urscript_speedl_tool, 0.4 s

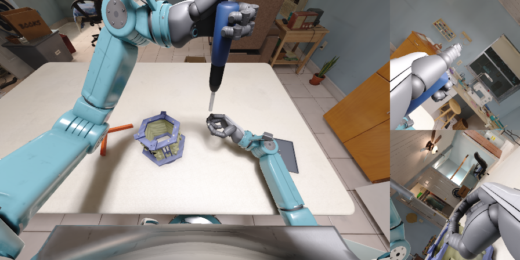R 38 362 269, -95 -19 -24, -24 -2 97, 0, tips 18 40 106, 20 52 108, 7 45 63. L 79 69 217, 61 -2 -79, -79 -1 -61, 0, tips 67 -94 80, 22 -47 82, 5 -41 77. Base. Head 0 55. Camera 523, 0 82 57, 100 0 0

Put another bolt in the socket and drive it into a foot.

speedl(in_tool([0.000, 0.000, 0.000, 0.00, 0.00, 0.00]), a=5) # right
rq_move(254) # right
set_thumb([0.000, 0.000, 0.000]) # right
set_index([0.000, 0.000, 0.000]) # right
set_middle([0.000, 0.000, 0.000]) # right
speedl(in_tool([-0.079, 0.029, -0.012, -0.45, 0.01, 0.00]), a=5) # left
rq_move(255) # left
set_thumb([0.000, 0.000, 0.000]) # left
set_index([0.000, 0.000, 0.000]) # left
set_middle([0.000, 0.000, 0.000]) # left
set_base([0.000, 0.000, 0.000])
set_head([0.00, 0.00])
